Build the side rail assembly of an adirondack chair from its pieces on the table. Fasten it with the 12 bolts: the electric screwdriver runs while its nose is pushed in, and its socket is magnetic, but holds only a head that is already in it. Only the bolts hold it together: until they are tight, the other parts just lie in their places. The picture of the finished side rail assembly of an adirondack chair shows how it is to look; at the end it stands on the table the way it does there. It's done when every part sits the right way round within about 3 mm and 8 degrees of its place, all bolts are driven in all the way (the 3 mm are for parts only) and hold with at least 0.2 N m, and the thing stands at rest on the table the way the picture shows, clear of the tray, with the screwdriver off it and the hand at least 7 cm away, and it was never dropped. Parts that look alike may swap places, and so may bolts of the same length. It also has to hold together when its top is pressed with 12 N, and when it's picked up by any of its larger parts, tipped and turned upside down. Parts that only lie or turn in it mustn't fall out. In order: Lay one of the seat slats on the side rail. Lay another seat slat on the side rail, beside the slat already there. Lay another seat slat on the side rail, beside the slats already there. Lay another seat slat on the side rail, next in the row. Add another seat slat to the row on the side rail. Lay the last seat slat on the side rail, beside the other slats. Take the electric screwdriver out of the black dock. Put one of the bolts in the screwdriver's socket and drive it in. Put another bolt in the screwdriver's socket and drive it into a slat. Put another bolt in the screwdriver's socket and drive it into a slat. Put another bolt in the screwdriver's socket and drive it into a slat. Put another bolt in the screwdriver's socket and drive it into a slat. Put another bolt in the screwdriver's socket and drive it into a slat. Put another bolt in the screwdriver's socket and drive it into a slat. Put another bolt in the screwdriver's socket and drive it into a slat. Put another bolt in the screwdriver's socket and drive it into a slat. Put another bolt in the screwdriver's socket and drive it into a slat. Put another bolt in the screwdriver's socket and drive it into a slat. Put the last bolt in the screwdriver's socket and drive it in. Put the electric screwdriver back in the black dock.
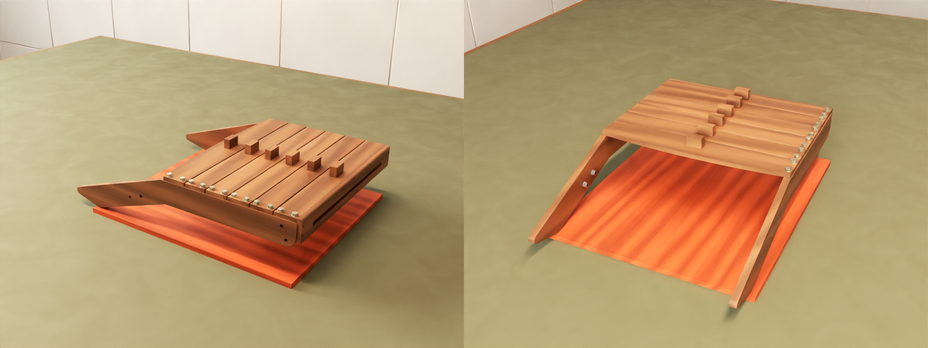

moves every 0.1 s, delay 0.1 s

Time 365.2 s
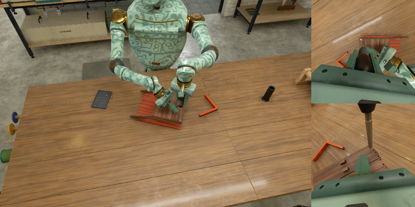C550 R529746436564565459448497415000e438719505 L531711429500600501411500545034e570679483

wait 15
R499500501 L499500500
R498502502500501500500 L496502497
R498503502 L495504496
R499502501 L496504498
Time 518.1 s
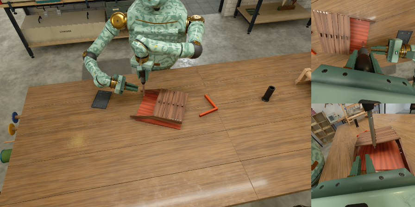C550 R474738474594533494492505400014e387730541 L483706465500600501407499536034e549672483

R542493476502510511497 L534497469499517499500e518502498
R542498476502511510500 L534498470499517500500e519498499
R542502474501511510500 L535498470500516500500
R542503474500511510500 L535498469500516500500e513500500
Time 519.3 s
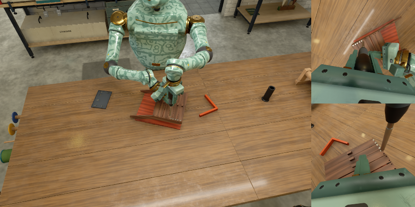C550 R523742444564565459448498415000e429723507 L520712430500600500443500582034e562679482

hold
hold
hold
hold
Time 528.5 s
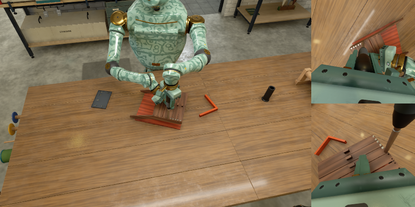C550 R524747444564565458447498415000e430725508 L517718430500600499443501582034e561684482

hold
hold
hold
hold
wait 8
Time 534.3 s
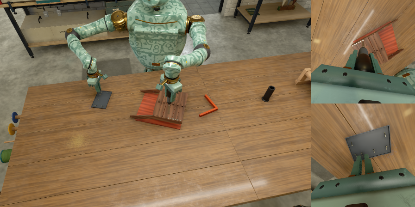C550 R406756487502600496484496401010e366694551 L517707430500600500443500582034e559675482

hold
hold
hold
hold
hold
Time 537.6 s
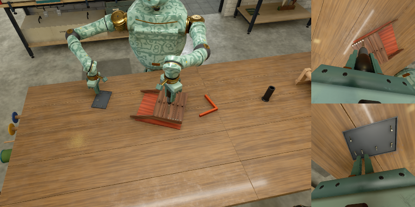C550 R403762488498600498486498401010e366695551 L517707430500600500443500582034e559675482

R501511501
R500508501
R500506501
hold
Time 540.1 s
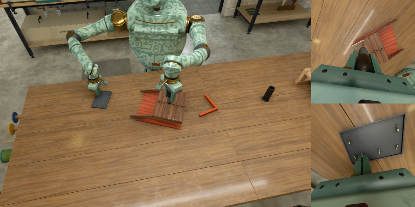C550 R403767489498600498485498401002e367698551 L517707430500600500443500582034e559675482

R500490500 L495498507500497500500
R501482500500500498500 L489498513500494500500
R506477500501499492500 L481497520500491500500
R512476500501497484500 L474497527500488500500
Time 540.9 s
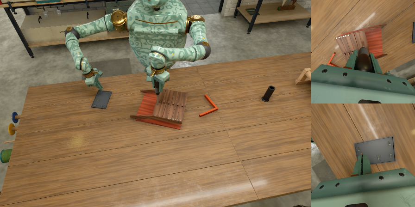C550 R412752488535594501492504400002e365694554 L500707448501600501422500562034e559672483

R531489499499496470500 L466499534500484500500
R533493499499496470500 L467499533501484501500
R534494499499497470500 L467499533501484501500
R533495499499498470500 L467499534500484500500
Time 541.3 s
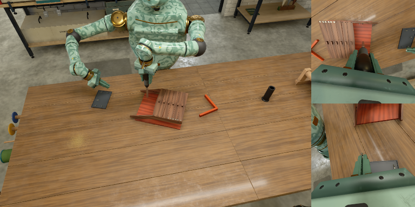C550 R424747488568573504500505400002e366698554 L486707461501600501410500544034e552668484

R531497499498498471500 L468498534500484500500
R530500498498498471500 L467497534500484500500
R527504499498499473500 L467498533500484500500
R526506500498500476500 L467499533500484500500
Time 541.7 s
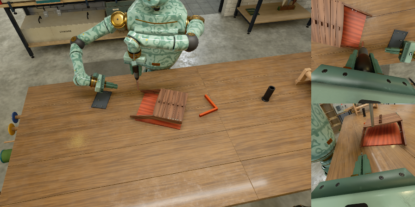C550 R440746487595531506506501400002e370709552 L469707478501600501401501517034e542662487

R528506501499500484500 L469499532500485501500
R529505502499500492500 L473500529500487501500
R526503503 L481504520500491500500
R519502503 L489507510500495500500
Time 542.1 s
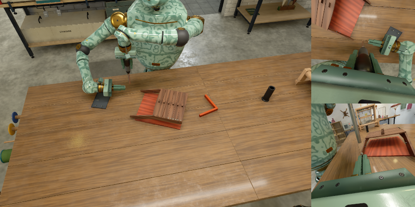C550 R452748487599511506506498400002e376720549 L456708491500600502400500495034e530658492

R510501502500500500500 L496505504
hold
R500499500
hold
hold
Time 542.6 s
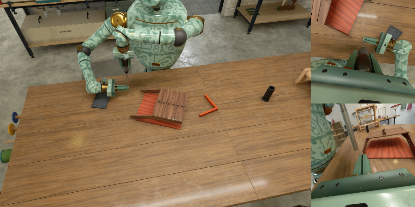C550 R456749487599511506506498400002e377722549 L454710493500600502400500493034e527659493

Le500513496
Re499499499 Le498525494
Le496528496
Le495527498
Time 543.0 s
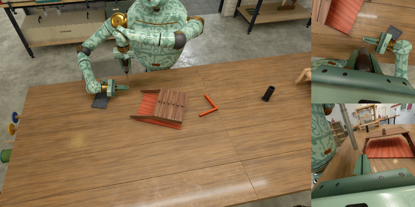C550 R456749487599511506506498400002e377722549 L454710492500600502400500493034e526665492

Le494528499
Le493524501
hold
hold
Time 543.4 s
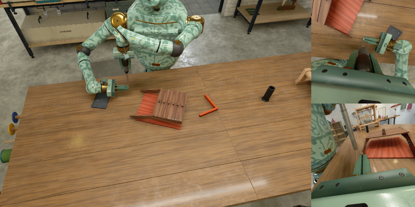C550 R456749487599511506506498400002e377721549 L454710492500600502400500493034e524676491

hold
hold
hold
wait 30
L500501497
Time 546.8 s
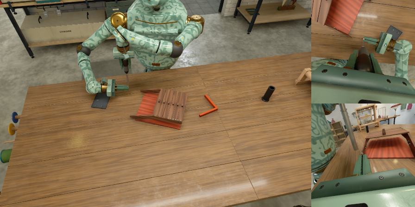C550 R456749487599511506506498400002e377721549 L454710492500600502400500493034e523677491

L500503493
L500505494
L500506497e502501499
L500505499
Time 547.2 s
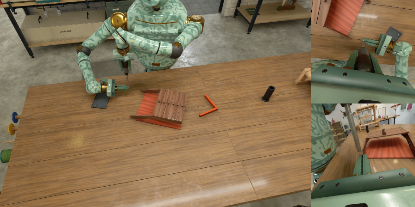C550 R456749487599511506506498400002e377721549 L454711490500600502400500493034e523678491

R500499501 L500504500e503498499
L500505500
L501507500e503501499
R501497500500500499508 L500508500
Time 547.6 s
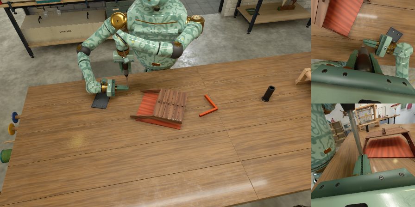C550 R456749487599511505506498400002e377721549 L454713490500600502400500493034e524678491

L501507500
hold
L500503502500500501500
L500500502
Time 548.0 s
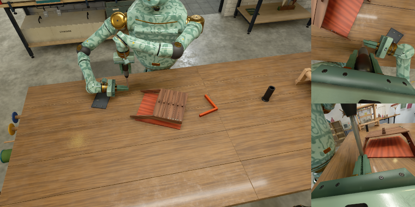C550 R456749487599511505506498400003e377721549 L454716489500600501400500493034e525678491

L501496501
R500497501 L500496502
hold
hold
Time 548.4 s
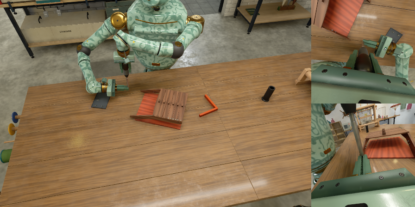C550 R456749487599511505506498400002e377721549 L454714490500600501400500492034e525677491

hold
L501500501
hold
hold
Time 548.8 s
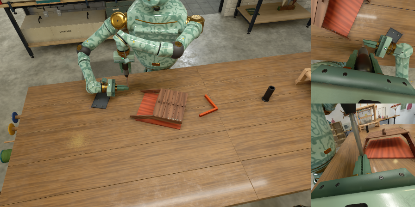C550 R456749487599511506506498400002e377721549 L454714490500600501400500493034e525677491

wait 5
R500499500500500500514
R500499500500500500512
hold
hold
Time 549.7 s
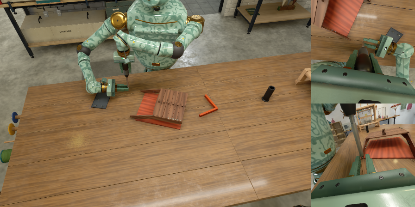C550 R456749487599511506506498400016e377721549 L454715490500600501400500493034e525678491

L503495500
L508488499
R499498499 L515485492500501500500
R496495496500500502500 L524487480500502500500
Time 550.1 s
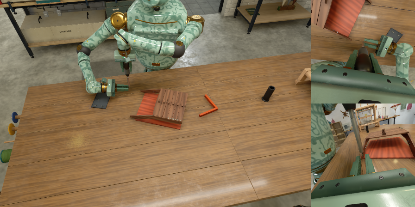C550 R456749487599511506506498400014e377721549 L456712489500600501400500493034e526676490

R502490489500500505500 L530490471500503500500
R518484482499500508500 L532491468500503500500
R530480478499500510500 L532492468500503500500
R533479476499500511500 L532493469500504500500
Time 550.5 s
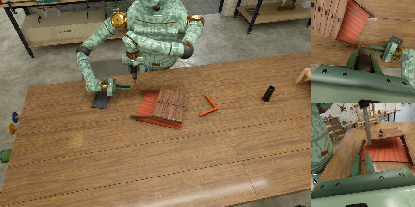C550 R460743481598520506506498400014e377719545 L469708476499600501400500497034e537674486

R534481474499500511500 L531494468500504499500
R535486473499500511500 L531496468500503499500e521496496
R536490472499501512497 L532498469499503500500
R538495472498501512496 L533498469499503500500
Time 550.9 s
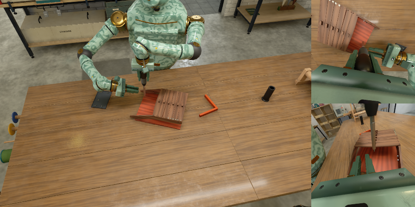C550 R475737469593536506507498400013e384716530 L483706462500600502400500503034e547674484

R539498472498500512497 L534498469500503500500
R539503471499501511500 L533500469500504500500e516501499
R539506470499501511497 L533500469500504500500
R538506469499500512500 L534499471499503500500
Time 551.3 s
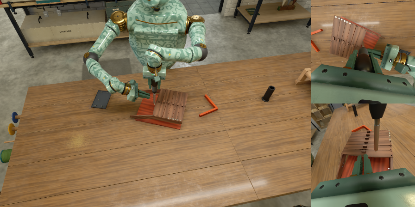C550 R492737456586551505507498400000e398711513 L498706447500600502400500509034e555675482

R536506471498501511500 L533500473499503500500
R532509475498501510500 L530502475500503500500
R523513482499501508500 L522506481e505501500
R512517491 L511511490499501500500
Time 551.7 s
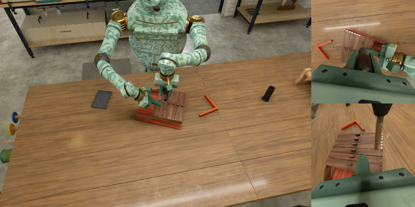C550 R507741444577564505508498400000e419704500 L512708435500600502401499513034e559677482

R504516497 L503511497
L500506500
hold
hold
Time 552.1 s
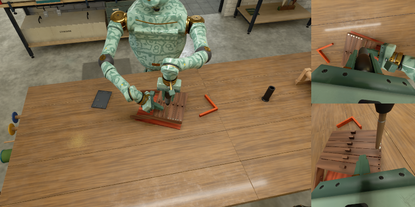C550 R509746442576565504507498400000e425705499 L514712433500600501401500514034e561679482

R500500501
L499498501
hold
hold
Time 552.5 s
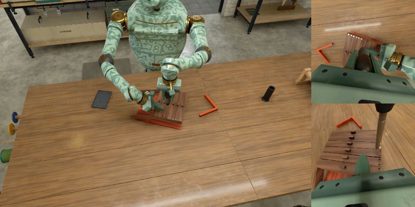C550 R509746442576565504507498400000e425705499 L514712433500600501401499514034e561679482

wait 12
R500501501 L499499497
R501503501 L498501494
R501503501 L498502495
R500502501 L499503498
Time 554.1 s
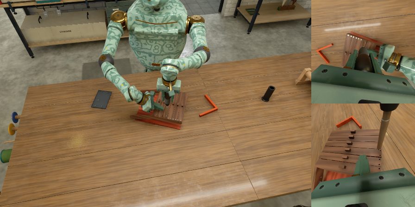C550 R509747442576565504507498400000e425706499 L513712432500600502401499514034e558679482

R500501501
R500502501 L500500500
L500500499
L500500499
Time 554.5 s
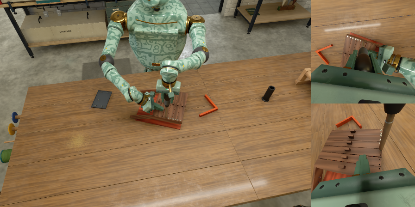C550 R509747442576565504507498400000e425706499 L513713431500600501401500514034e558680482

L501499500
R500502501500500501500 L502499501
L501499502
hold
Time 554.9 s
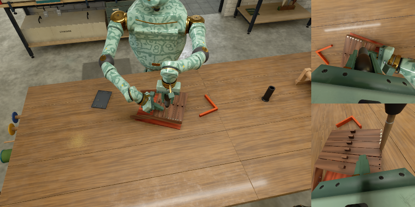C550 R509747442576565504507498400000e425706499 L513714431500600501401499514034e558680482

L499499501
L498499501
L498499500
hold
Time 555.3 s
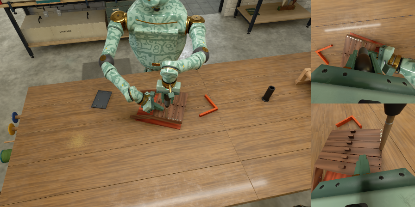C550 R509747442576565504507497400000e425706499 L513714431500600501401500514034e558680482

L500498499
L501498500
L501499501
L501499503
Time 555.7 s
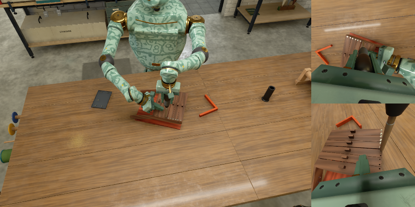C550 R509747442576565504507497400000e425706499 L513714431500600501401499514034e557680482

hold
L500499501
hold
hold
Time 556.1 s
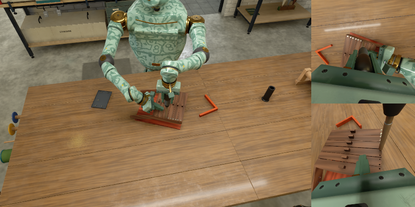C550 R509747442576565504507497400000e425706499 L513714431500600501401499514034e558680482

hold
L500500500
L500501500
L501502500
L501502501
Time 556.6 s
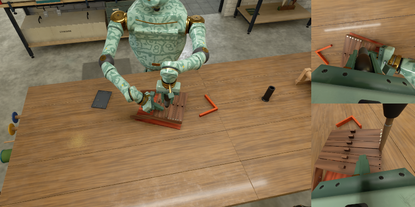C550 R509747442576565504507497400000e425706499 L513715431500600501401500514034e558681482

hold
hold
L499499501
hold
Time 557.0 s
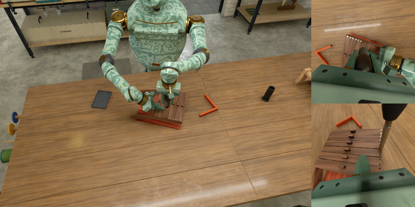C550 R509747442576565504507497400000e425706499 L513715431500600501401500514034e559681482

L499499500
L499499499
L500499499
L501499499
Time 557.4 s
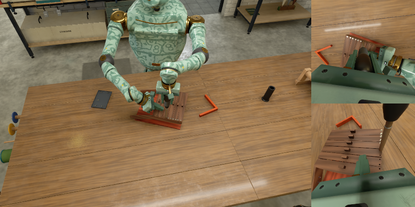C550 R509747442576565504507497400000e425706499 L513715431500600501401500514034e557681482

L502499500
L502499501
L501499502
L500499502
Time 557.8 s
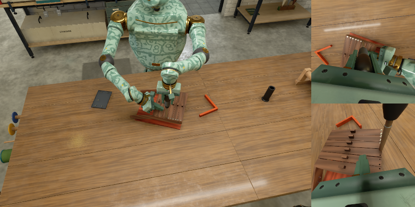C550 R509747442576565504507497400000e425706499 L513715431499600501401499514034e558681482

L499499501
L499499500
hold
hold
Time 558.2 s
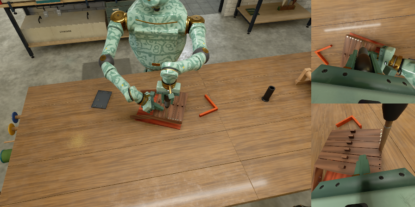C550 R509747442576565504507497400000e425706499 L513715431500600501401500514034e558681482

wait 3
L500500500
L500504500
L500508501
L500510500
L500510500
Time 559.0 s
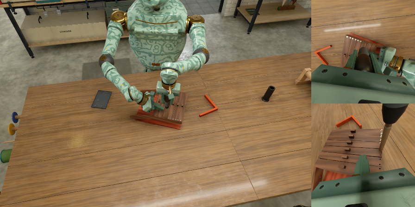C550 R509747443576565503507497400000e425706499 L513717431500600501401500514034e558682482

L500509500
L500507500
hold
hold
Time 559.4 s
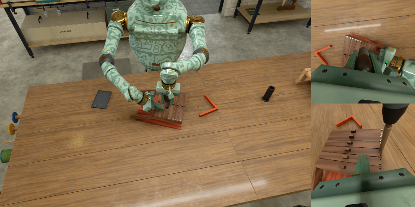C550 R509747443576565504507497400000e425706499 L513717431500600501401500514034e558682482

L500506500
hold
hold
hold
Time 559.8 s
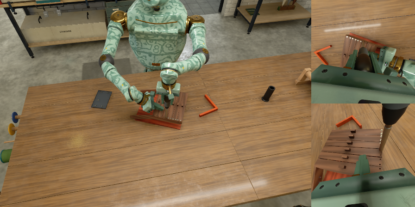C550 R509747443576565504507497400000e425706499 L513717431500600501401500514034e558682482

hold
L500506500
hold
hold
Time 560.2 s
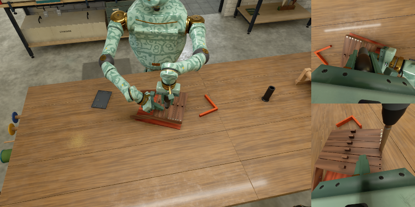C550 R509747443576565504507497400000e425706499 L513717431500600501401500514034e558682482

hold
L500506500
hold
L500506500
